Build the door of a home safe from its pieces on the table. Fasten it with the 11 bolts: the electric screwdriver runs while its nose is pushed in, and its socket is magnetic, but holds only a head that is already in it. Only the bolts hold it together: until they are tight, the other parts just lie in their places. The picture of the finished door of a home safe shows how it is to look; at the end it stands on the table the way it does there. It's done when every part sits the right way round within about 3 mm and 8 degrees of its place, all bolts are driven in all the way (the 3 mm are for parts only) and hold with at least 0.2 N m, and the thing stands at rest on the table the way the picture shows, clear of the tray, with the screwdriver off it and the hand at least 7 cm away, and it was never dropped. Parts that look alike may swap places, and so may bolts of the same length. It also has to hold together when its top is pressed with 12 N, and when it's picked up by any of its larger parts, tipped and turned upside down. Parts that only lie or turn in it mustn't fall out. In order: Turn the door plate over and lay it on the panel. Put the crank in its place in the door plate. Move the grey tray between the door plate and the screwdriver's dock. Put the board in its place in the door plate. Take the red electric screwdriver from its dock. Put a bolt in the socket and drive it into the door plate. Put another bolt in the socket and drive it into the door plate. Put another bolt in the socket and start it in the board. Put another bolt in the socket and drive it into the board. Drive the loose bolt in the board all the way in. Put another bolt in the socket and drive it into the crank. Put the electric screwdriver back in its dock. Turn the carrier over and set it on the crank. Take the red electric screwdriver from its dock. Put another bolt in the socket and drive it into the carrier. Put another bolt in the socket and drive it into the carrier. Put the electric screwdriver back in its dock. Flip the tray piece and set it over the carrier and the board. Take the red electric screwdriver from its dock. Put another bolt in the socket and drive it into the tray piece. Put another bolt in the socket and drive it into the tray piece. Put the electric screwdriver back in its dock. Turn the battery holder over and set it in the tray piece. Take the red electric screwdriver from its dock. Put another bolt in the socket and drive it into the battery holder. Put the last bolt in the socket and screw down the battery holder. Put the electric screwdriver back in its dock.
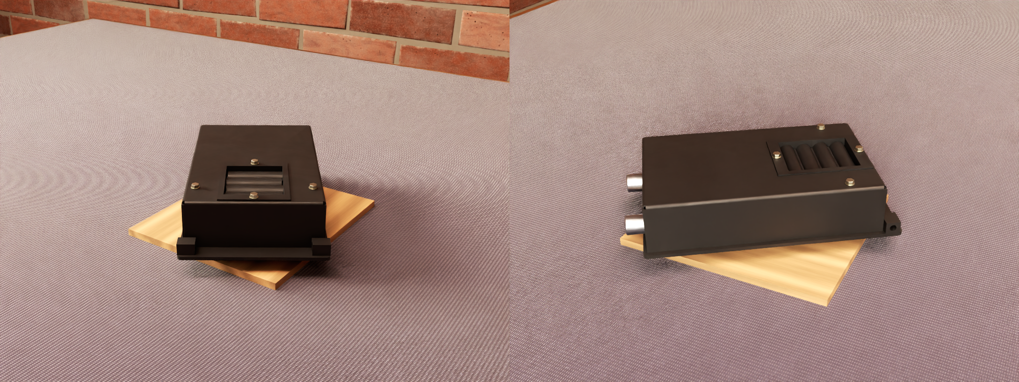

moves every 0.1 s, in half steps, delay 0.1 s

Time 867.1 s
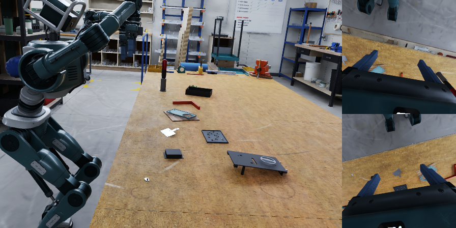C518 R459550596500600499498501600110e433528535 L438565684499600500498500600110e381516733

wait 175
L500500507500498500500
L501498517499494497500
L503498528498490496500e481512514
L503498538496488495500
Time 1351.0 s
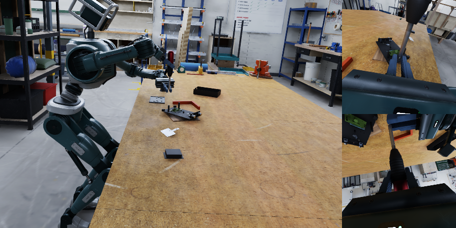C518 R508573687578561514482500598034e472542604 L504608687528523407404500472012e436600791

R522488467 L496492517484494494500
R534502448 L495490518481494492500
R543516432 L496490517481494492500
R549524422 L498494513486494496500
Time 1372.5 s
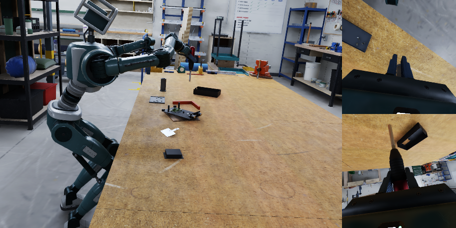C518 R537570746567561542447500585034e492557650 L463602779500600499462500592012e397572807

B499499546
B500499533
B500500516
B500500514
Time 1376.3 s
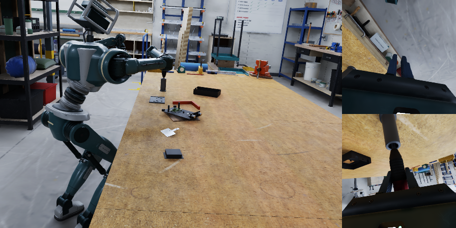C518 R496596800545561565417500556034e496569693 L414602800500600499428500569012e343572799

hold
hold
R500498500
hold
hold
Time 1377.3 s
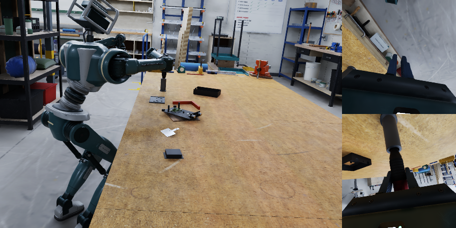C518 R496598800545561565417501556034e496570693 L414602800500600499428500569012e343572799

R498506499
R501508498
R500508500
R502508501
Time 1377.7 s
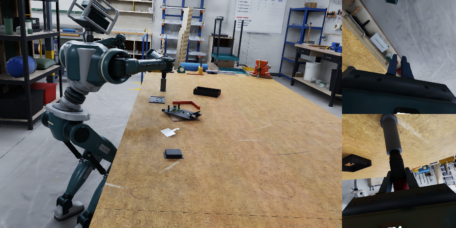C518 R496600799545561565417500556034e496571692 L414602800500600499428500569012e343572799

R502508501
R500500500
R502500501
hold
hold
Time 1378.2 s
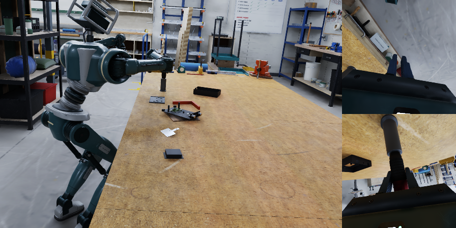C518 R496601799545561565417500556034e496571692 L414602800500600499428500569012e343572799

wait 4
R502498501
R503500502501500498530
hold
hold
hold
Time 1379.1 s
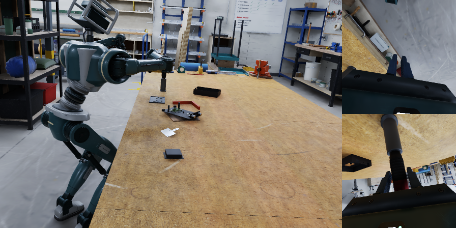C518 R496600800545561565417501556047e496571692 L414602800500600499428500569012e343572799

hold
hold
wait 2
R498500499
R498498496
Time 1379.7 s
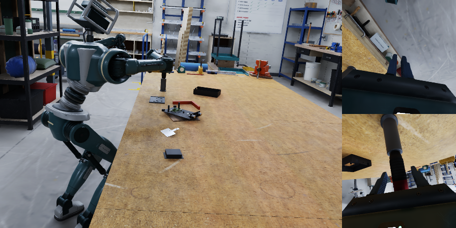C518 R496601800545561565417501556064e496571692 L414602800500600499428500569012e343572799

R497492493
R492480490
R488468482
R482456473
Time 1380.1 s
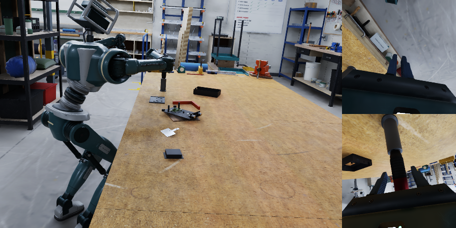C518 R495599798545561566417501556064e497570692 L414602800500600499428500569012e343572799

R479448467
R479450470
R483460475
R489472483
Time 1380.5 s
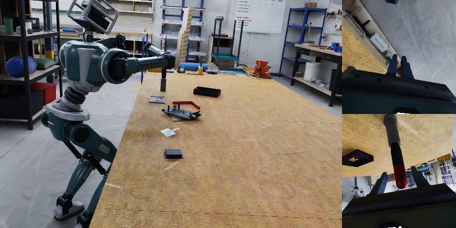C518 R490587791545561566417501556064e499563688 L414602800500600499428501569012e343572799

R494484491
R498494496
hold
R500500500
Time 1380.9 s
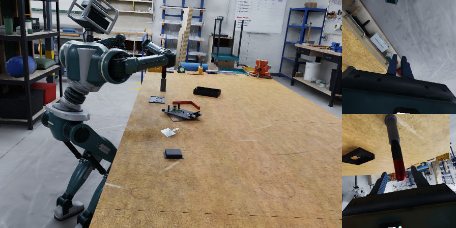C518 R489584789545561565417501556064e500562687 L414602800500600499428500569012e343572799

hold
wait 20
R502502494501504506500
R507506486502508511528
R517510468504518522500
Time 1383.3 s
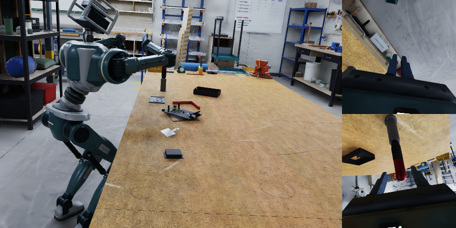C518 R489584788545562565418498558064e500563686 L414602800500600499428500569012e343572799

R525514447507528533500
R533520433509536544500
R538522425510544550500
R539526420507548550500
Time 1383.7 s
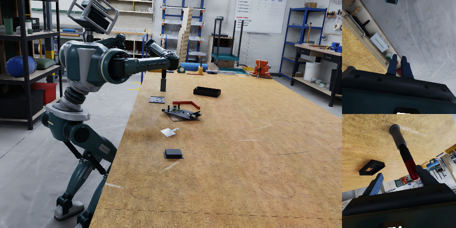C518 R494587778542568560433478571092e505566679 L414602800500600499428501569012e343572799

R538526417507548548500
R540528414507554548500
R540528411504558548500
R538526410502558547500
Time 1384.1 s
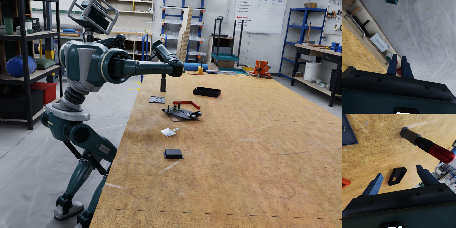C518 R503593760535579550476456586092e511572666 L414602800500600499428501569012e343572799

R535524415503558543500
R534522420501558539500
R534522420499558538500
R536524416497560537500
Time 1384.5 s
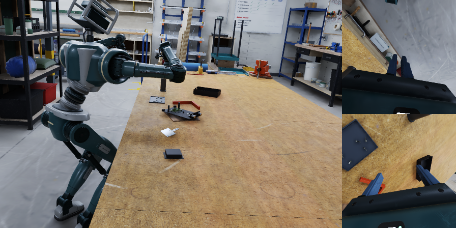C518 R511598741527589538530455584092e513577652 L414602800500600499428501569012e343572799

R539524416497562534500
R540524414495564533500
R539524413493568532500
R540524414491568528500
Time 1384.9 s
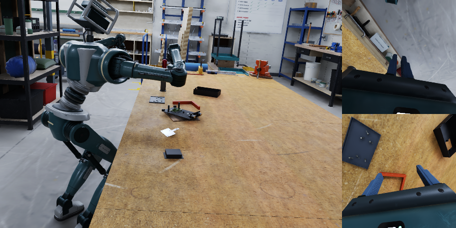C518 R519603723517595526575470559092e514579639 L414602800500600499428501569012e343572799

R538522417489566524500
R537522419488566521500
R536522416487566520500
R534522420486562517500
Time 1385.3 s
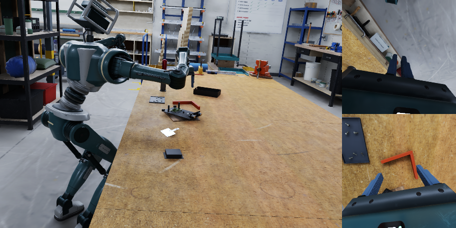C518 R528608704508599512598490515092e512579628 L414602800500600499428501569012e343572799

R530520429488556514500
R524514446491542511500
R515508467494526506500
R508504484494512501500
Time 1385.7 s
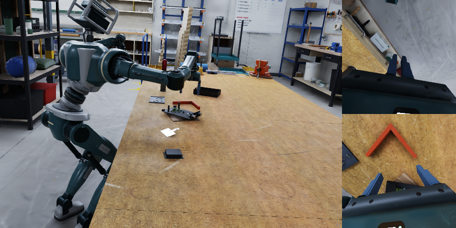C518 R534612689500600502597501474092e510579620 L414602800500600499428500569012e343572799

R503502495497504501500
R500500500
hold
hold
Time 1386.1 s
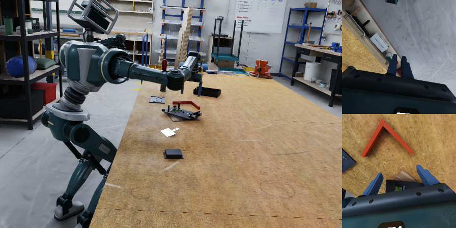C518 R535613687499600500595501468092e510579620 L414602800500600499428500569012e343572799

hold
B500500497
B500500484
B500500466
B500501453
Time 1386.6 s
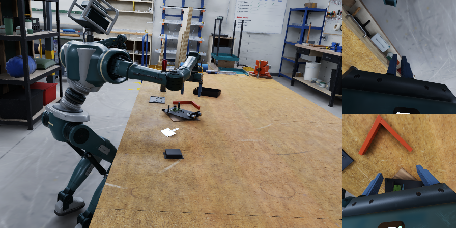C518 R535613680499600500593501464092e507579614 L420602798500600499431501573012e349572801

B501501452
B501500463
B500500481
B500500487
